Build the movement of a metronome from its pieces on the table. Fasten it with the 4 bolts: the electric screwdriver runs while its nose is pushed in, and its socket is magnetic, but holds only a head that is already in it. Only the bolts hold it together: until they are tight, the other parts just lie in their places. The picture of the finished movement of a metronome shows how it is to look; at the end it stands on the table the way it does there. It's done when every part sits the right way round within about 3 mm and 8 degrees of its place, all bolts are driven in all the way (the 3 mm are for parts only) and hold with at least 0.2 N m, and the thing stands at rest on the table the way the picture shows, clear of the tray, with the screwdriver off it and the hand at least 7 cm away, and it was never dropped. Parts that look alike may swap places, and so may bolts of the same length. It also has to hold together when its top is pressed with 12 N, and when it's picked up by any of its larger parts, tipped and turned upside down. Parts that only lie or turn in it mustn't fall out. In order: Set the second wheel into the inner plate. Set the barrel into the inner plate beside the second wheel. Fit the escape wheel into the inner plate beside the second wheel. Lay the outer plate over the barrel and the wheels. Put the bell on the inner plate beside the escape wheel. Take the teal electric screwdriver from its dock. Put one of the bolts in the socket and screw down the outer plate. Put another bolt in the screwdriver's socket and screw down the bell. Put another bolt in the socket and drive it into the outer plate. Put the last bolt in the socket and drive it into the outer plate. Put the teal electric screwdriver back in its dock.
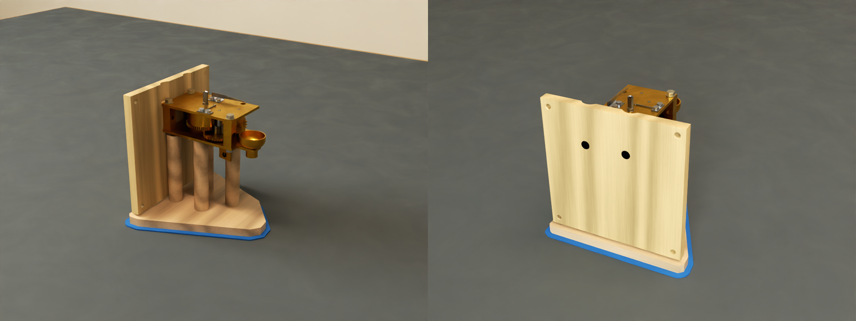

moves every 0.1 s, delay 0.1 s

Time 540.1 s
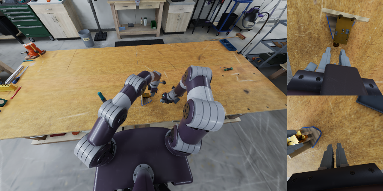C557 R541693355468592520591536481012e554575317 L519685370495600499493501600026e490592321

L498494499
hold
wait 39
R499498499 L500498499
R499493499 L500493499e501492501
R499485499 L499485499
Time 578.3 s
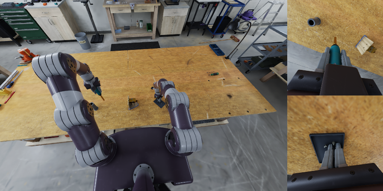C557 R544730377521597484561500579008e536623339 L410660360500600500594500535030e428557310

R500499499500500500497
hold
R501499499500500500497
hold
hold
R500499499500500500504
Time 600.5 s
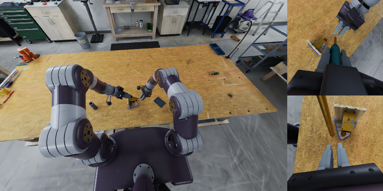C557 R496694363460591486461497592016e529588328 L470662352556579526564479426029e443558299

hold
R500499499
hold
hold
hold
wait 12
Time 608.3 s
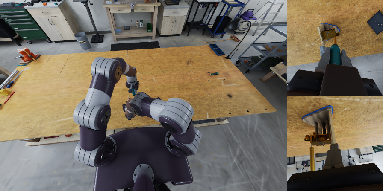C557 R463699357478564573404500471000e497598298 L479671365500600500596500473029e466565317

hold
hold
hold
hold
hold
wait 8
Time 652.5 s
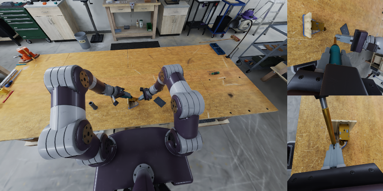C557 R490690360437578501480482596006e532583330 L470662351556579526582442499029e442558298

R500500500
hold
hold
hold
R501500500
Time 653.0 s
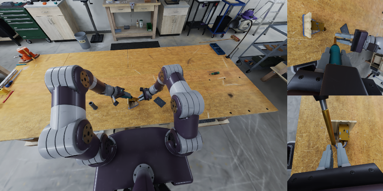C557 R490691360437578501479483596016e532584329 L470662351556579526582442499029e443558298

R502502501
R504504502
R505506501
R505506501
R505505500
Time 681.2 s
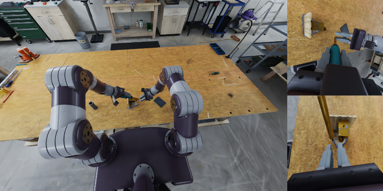C557 R493694361437578501479483596016e534587331 L470662351556579526582442499029e443558298

hold
hold
hold
hold
hold
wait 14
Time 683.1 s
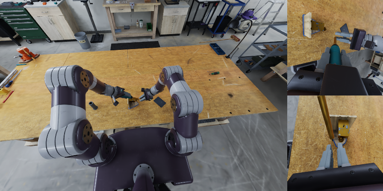C557 R493694361437578501479483596016e534587331 L470662351556579526582442499029e443558298

hold
hold
hold
hold
hold
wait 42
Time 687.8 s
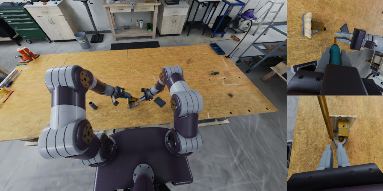C557 R493694361437578501479483596016e534587331 L470662351556579526582442499029e443558298

hold
hold
hold
hold
hold
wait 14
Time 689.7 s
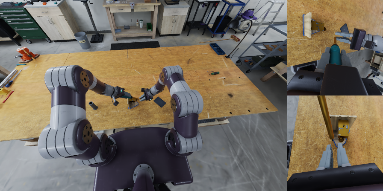C557 R493694361437578501479483596016e534587331 L470662351556579526582442499029e443558298

hold
hold
hold
hold
hold
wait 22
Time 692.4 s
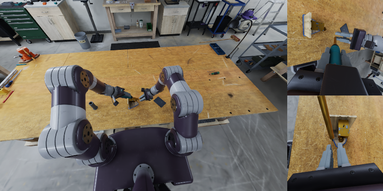C557 R493694361437578501479483596016e534587331 L470662351556579526582442499029e443558298

hold
hold
hold
hold
hold
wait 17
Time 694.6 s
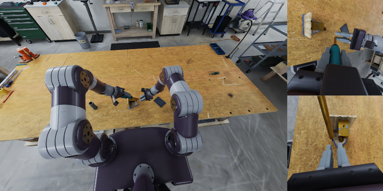C557 R493694361437578501479483596016e534587331 L470662351556579526582442499029e443558298

hold
hold
hold
hold
hold
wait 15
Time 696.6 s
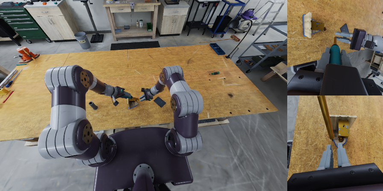C557 R493694361437578501479483596016e534587331 L470662351556579526582442499029e443558298

hold
hold
hold
hold
hold
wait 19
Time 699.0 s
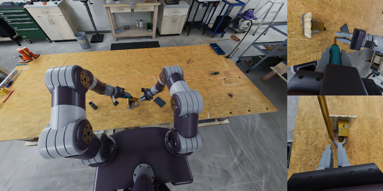C557 R493694361437578501479483596016e534587331 L470662351556579526582442499029e443558298

hold
hold
hold
hold
hold
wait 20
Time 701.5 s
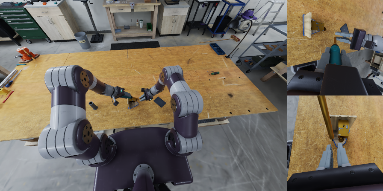C557 R493694361437578501479483596016e534587331 L470662351556579526582442499029e443558298

hold
hold
hold
hold
hold
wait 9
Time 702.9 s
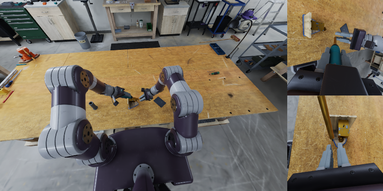C557 R493694361437578501479483596016e534587331 L470662351556579526582442499029e443558298

hold
hold
hold
hold
hold
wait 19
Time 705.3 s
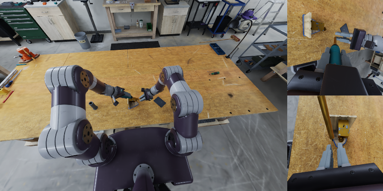C557 R493694361437578501479483596016e534587331 L470662351556579526582442499029e443558298

hold
hold
hold
hold
hold
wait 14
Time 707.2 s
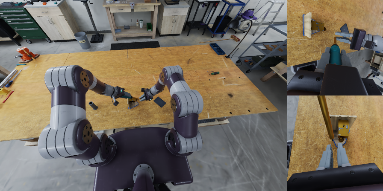C557 R493694361437578501479483596016e534587331 L470662351556579526582442499029e443558298

hold
hold
hold
hold
hold
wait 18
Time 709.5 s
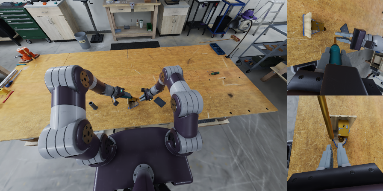C557 R493694361437578501479483596016e534587331 L470662351556579526582442499029e443558298

hold
hold
hold
hold
hold
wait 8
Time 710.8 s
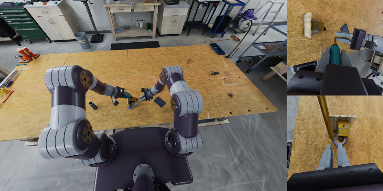C557 R493694361437578501479483596016e534587331 L470662351556579526582442499029e443558298

hold
hold
hold
hold
hold
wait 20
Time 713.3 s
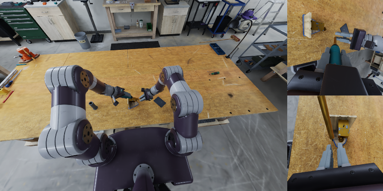C557 R493694361437578501479483596016e534587331 L470662351556579526582442499029e443558298

hold
hold
hold
hold
hold
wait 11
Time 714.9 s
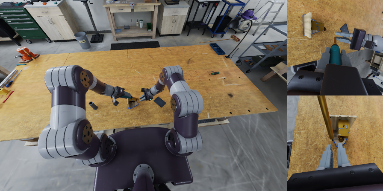C557 R493694361437578501479483596016e534587331 L470662351556579526582442499029e443558298

hold
hold
hold
hold
hold
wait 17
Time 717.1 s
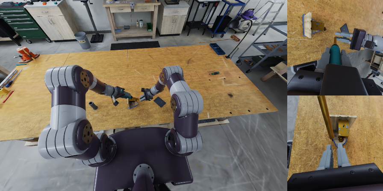C557 R493694361437578501479483596016e534587331 L470662351556579526582442499029e443558298

hold
hold
hold
hold
hold
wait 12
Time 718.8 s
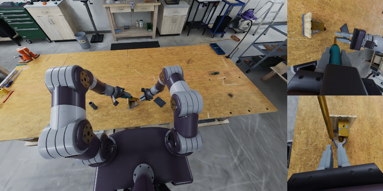C557 R493694361437578501479483596016e534587331 L470662351556579526582442499029e443558298

hold
hold
hold
hold
hold
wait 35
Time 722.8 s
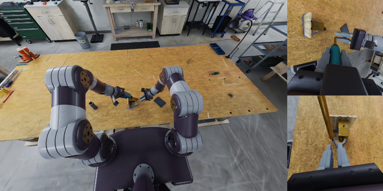C557 R493694361437578501479483596016e534587331 L470662351556579526582442499029e443558298

hold
hold
hold
hold
hold
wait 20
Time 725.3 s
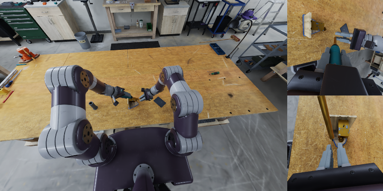C557 R493694361437578501479483596016e534587331 L470662351556579526582442499029e443558298

hold
hold
hold
hold
hold
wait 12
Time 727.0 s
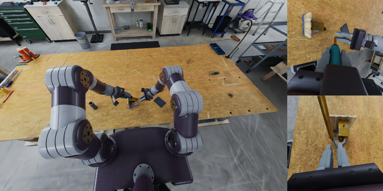C557 R493694361437578501479483596016e534587331 L470662351556579526582442499029e443558298

hold
hold
hold
hold
hold
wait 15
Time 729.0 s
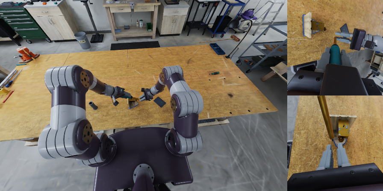C557 R493694361437578501479483596016e534587331 L470662351556579526582442499029e443558298

hold
hold
hold
hold
hold
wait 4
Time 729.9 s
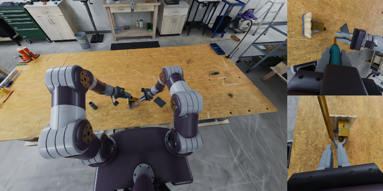C557 R493694361437578501479483596016e534587331 L470662351556579526582442499029e443558298

hold
hold
hold
hold
hold
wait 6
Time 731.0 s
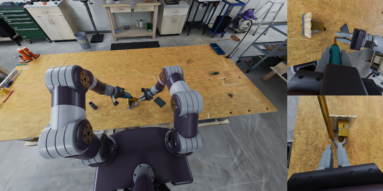C557 R493694361437578501479483596016e534587331 L470662351556579526582442499029e443558298

hold
hold
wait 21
R503499498 L498498498500499501500
R507498498501499499500 L494497498500499502500
R515497495502498495500 L487495497498498506500
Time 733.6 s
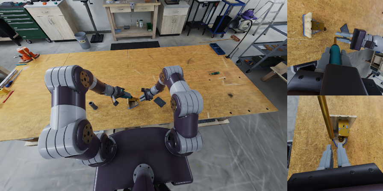C557 R493694361437578501479483596016e534587331 L470662350555579526582443499029e443558298

R524497492504496491500 L478494495496496510500
R535496488505494486500 L468492493494493514500
R546496483505492482500 L458491490491491518500
R552495480504490479500 L452491487488490521500
R554494479502490478500 L450491486486490521500
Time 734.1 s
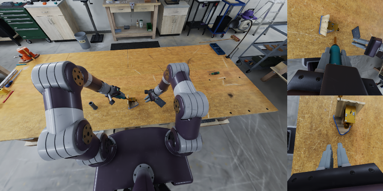C557 R508693356452588502468481593016e538579327 L456660348536590522591461511029e442551294

R554493479499490478500 L453491487486490519500
R554493479496491479500 L459492489487491517500
R554494479495491480500 L468494491490493513500
R554494479496493483500 L478495494493495509500
R549494480499494487500 L488496496496497505500
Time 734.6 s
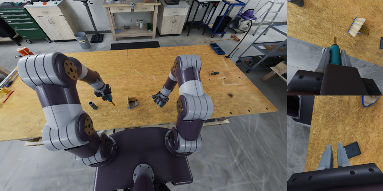C557 R535689346485599495449497586016e544567325 L434656342505600504595494531029e441546295

R542494483503496491500
R532496487505497494500 L499498498
R522497492505498497500
R512497495503499498500
R505498498
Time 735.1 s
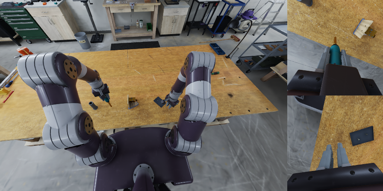C557 R554687339499600499443501582016e552563321 L430655341500600500594500534029e440546296

hold
hold
hold
hold
R500499499501500500500
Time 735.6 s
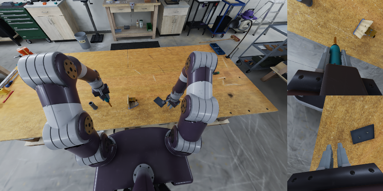C557 R555687339500600500443500582016e552562321 L431655341500600500594500534029e440546295

hold
hold
hold
hold
hold
hold
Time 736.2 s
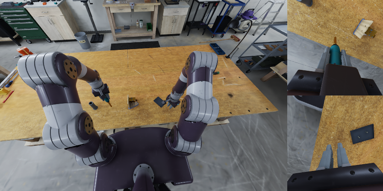C557 R555687339500600500443500582016e552562321 L431655341500600500594500534029e440546295

hold
hold
hold
hold
hold
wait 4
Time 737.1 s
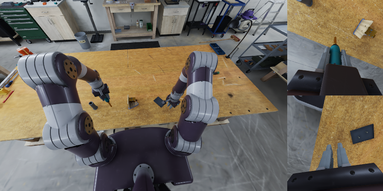C557 R555687339500600500443500582016e552562321 L431655341500600500594500534029e440546295

hold
hold
hold
hold
hold
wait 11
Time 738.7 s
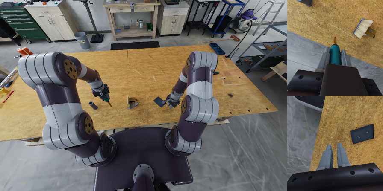C557 R555687339500600500443500582016e552562321 L431655341500600500594500534029e440546295

hold
hold
hold
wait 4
R499499499500499500484 L502498500500501500500
R495500500501497499500 L506497502500503500500
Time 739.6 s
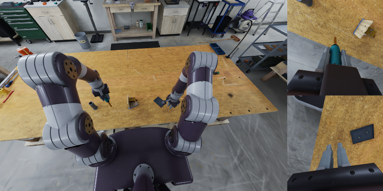C557 R555687339500600500443500582012e552562321 L431655341500600500594500534029e440546295

R488501501503494498500 L513496506500505500500
R477501503505489497500 L524494510500509500500
R466501505508484495500 L534493514500513500500
R458502507511479494500 L541493518500516500500
R453502508513476494500 L546495521500518500500
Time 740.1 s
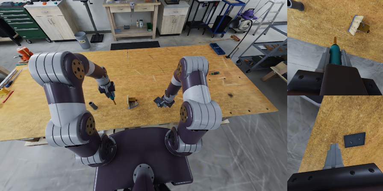C557 R544688341505599509428497569000e544564316 L442653346499600500598501519029e445546297

R450501508513475495500 L547498524501518499500
R448501508514476495500e480522460 L547502526501518499500
R448501507514477496500e483520468 L547508524501516499500e522516521
R448500506514477497500e483515480 L548515522500515499500
R448499507515478498500e480510491 L546521521501514499500
